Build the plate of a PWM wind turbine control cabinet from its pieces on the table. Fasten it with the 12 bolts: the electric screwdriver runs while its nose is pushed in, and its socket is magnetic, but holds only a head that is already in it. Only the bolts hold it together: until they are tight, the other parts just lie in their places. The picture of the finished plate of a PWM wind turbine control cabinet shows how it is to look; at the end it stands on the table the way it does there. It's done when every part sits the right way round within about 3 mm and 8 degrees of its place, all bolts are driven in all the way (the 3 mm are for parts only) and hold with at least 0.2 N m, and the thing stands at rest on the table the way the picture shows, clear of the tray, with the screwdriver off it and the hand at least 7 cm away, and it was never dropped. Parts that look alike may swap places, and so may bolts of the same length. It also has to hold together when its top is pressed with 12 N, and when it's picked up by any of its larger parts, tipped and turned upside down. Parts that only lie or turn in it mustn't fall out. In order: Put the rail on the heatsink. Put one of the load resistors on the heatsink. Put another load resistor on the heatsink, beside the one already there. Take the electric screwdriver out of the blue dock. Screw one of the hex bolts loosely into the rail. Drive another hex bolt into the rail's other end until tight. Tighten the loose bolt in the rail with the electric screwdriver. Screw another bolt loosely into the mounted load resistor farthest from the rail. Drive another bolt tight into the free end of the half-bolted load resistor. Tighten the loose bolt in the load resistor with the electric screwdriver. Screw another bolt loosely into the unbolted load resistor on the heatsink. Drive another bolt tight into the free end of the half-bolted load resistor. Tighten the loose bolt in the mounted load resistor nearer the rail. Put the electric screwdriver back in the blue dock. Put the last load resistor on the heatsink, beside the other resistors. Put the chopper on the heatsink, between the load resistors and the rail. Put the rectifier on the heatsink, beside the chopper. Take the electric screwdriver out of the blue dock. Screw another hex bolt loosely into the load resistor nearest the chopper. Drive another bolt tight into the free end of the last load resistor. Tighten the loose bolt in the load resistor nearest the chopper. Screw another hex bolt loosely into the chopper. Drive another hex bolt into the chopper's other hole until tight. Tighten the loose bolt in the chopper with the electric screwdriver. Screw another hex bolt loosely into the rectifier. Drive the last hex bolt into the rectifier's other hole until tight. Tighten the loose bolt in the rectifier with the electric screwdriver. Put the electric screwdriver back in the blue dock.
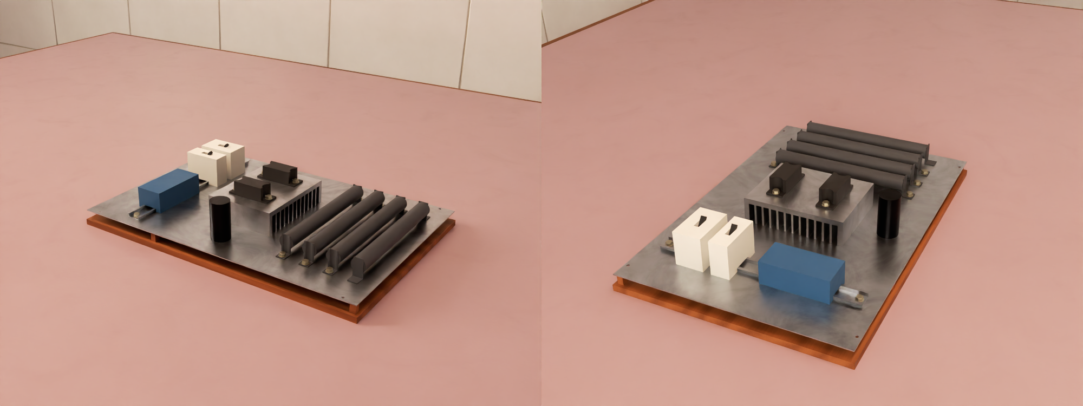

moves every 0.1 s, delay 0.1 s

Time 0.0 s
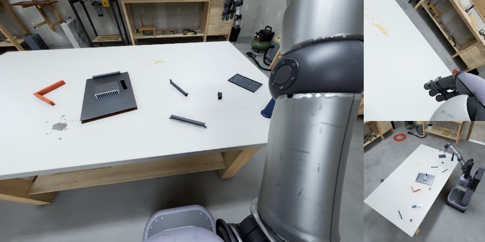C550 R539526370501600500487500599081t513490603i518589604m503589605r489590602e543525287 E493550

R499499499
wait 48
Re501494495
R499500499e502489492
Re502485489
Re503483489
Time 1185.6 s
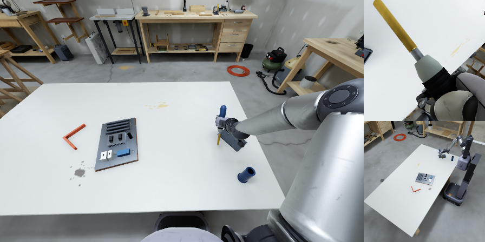C550 R559631359551545573415537537000t514554599i517561605m504533602r489549602e570537285 E500550

hold
hold
hold
R499498499
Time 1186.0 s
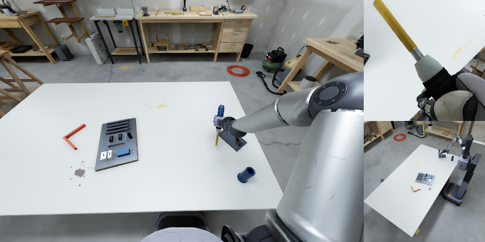C550 R557631359552547571415538537000t514554599i517561605m504533602r489549602e565535286 E500550

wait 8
Ri500495500
hold
hold
Ri500494499
hold
hold
hold
hold
R499498499501500500500
R501498500503500500500
R504499502505500500500
R509499505509500500500t501517489e518512500
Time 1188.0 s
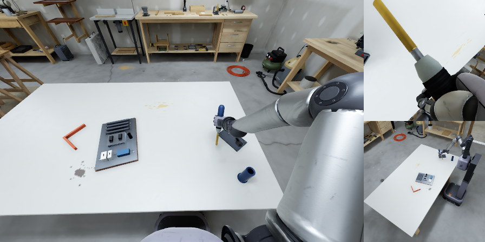C550 R557631359552546572415537538000t514554599i517561605m504533602r489549602e566535286 E500550

R515499509514500500500
R519499512518500500500
R522500513521501500500
R522500513522501499500m501493495
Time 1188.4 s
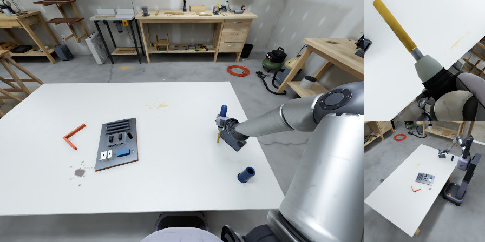C550 R561631362552536577415532542000t514554598i517561605m504533602r489549602e572540286 E500550

R521499513522501499500
R518499511519500499500
R514499509515500499500m501494497
R509499506511500500500
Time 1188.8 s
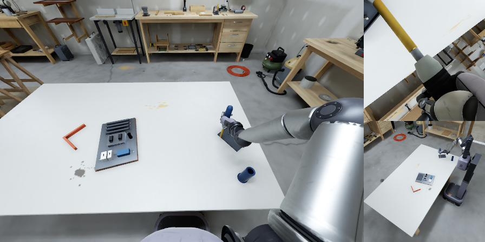C550 R568631367553517583416522550000t514554598i517561605m504532601r489549602e578550288 E500550

hold
hold
R500498500
hold
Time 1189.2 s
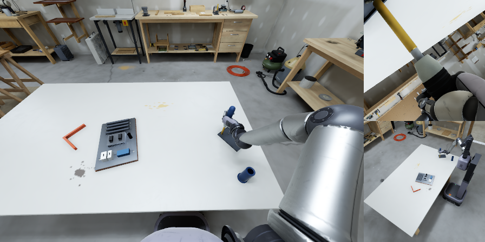C550 R571631368553509584416518551000t514554598i517561605m504533602r489549602e580554288 E500550

Rt502516490
hold
hold
Rt502517489
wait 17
Rt502516490
hold
hold
Rt502517489
hold
hold
hold
R499499499
hold
R499500499
R500501499t502516490
R500502499
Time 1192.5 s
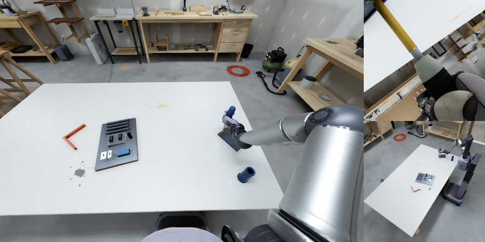C550 R571631369553508584416517551000t514554598i517561605m504533602r489549602e580554289 E500550

hold
R499501498t502517489
R499500498
R500500497500499500500
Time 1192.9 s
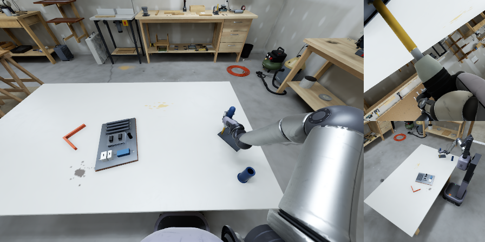C550 R571632369553508584416517551000t514554598i517561605m504533602r489549602e580555289 E500550

R500500497500497500500
R499499499500491500500
R497499500500484500500t502516490e512504492
R495499502500478500500
